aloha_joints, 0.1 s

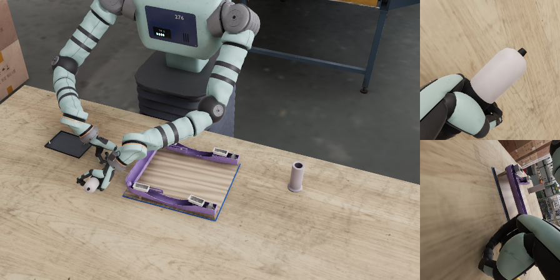R joints 43 34 -44 85 100 -74 -62, 479 -77 -1, 29 11 -95, -38 92 -1, 0, tips 15 35 90, 16 45 91, 6 38 53. L joints 50 6 -29 59 55 -47 141, 640 -70 72, 41 -91 -6, -35 -22 91, 0, tips 13 -32 102, 17 -37 103, 3 -36 101. Torso joints 239. Base. Camera 1477 688 1132, -71 -28 -64, -37 93 1
[0.871, 0.103, -0.502, 1.033, 0.956, -0.824, 2.465, 0.00, 0.013, -0.032, 0.102, 0.017, -0.037, 0.103, 0.003, -0.036, 0.101, 0.746, 0.595, -0.771, 1.490, 1.750, -1.290, -1.083, 0.00, 0.015, 0.035, 0.090, 0.016, 0.045, 0.091, 0.006, 0.038, 0.053, 0.239, 0.000, 0.000, 0.000]

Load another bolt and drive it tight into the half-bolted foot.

[0.871, 0.103, -0.502, 1.036, 0.952, -0.832, 2.474, 0.00, 0.021, -0.049, 0.095, 0.015, -0.016, 0.089, 0.004, -0.035, 0.101, 0.745, 0.594, -0.772, 1.488, 1.748, -1.289, -1.085, 0.00, 0.017, 0.045, 0.085, 0.019, 0.033, 0.083, 0.006, 0.038, 0.053, 0.239, 0.000, 0.000, 0.000]
